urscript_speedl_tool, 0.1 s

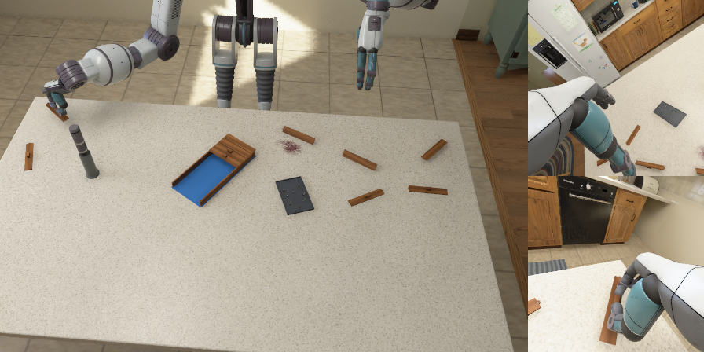R -785 1324 1402, -17 98 -14, -63 1 77, 3, tips 24 39 132, 27 73 135, 9 53 85. L 300 936 1181, -1 100 0, 8 0 100, 119, tips 21 14 152, 30 -130 154, 6 -130 154. Base. Camera 1376, 1 77 63, 100 -1 0

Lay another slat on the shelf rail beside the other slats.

speedl(in_tool([0.008, -0.005, -0.009, 0.00, 0.00, 0.00]), a=5) # right
rq_move(255) # right
set_thumb([0.000, 0.000, 0.000]) # right
set_index([0.000, 0.000, 0.000]) # right
set_middle([0.000, -0.002, -0.012]) # right
speedl(in_tool([0.000, 0.000, 0.000, 0.00, 0.00, 0.00]), a=5) # left
rq_move(0) # left
set_thumb([0.000, 0.000, 0.000]) # left
set_index([0.000, 0.000, 0.000]) # left
set_middle([0.000, 0.000, 0.000]) # left
set_base([0.000, 0.000, 0.00])
